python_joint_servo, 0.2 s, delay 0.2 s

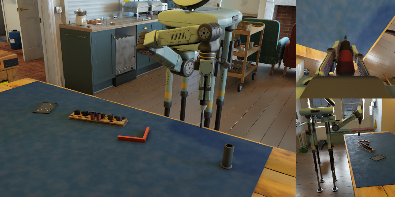R joints 13 117 -78 85 -62 103 -32, 643 300 297, -1 2 -100, -94 -35 0, 30. Torso joints 612. Base. Camera 1690 680 707, -79 -49 -37, -53 85 2
arm.servo_j([0.225, 2.049, -1.353, 1.478, -1.090, 1.790, -0.564])
arm.gripper.move(0.030)
torso.move(0.612)
base.move(0.000, 0.000, 0.000)

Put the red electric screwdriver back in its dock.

arm.servo_j([-0.075, 2.054, -1.467, 1.214, -1.144, 1.812, -0.559])
arm.gripper.move(0.001)
